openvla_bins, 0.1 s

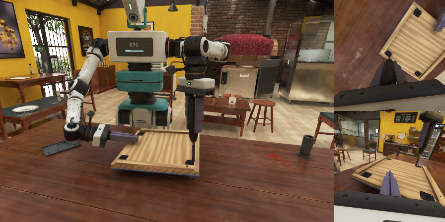R -136 120 799, 97 14 20, 15 31 -94, 2. L 92 55 621, 2 96 28, -55 -22 81, 30. Base. Camera 440, 1 -95 -31

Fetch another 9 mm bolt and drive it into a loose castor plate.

128 128 128 128 128 128 1 128 128 128 128 128 128 2 128 128 128
